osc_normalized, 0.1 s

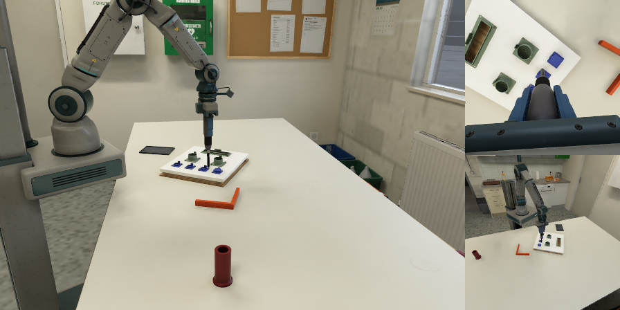R 507 -130 190, 2 0 -100, -33 -94 0, 34. Base. Camera -253 -1186 569, 60 72 -34, 77 -64 2

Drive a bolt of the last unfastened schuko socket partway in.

[0.004, 0.000, -0.010, 0.000, 0.000, 0.000, 1.00, 0.000, 0.000, 0.000]
